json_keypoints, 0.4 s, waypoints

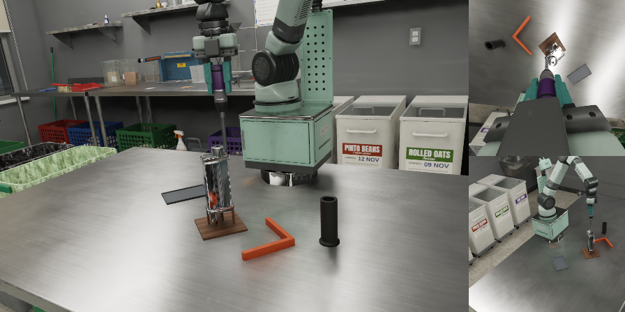R 390 1 368, 0 0 -100, 35 -94 0, 32. Camera 1164 505 480, -81 -50 -29, -50 86 -9
{"arm": {"points": [390.0, 1.1, 488.4, 381.1, 25.2, 368.3, 399.3, -23.3, 368.4]}}

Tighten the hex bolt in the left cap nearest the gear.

{"arm": {"points": [390.5, 0.7, 479.0, 383.4, 20.1, 359.0, 398.1, -19.0, 359.0]}}
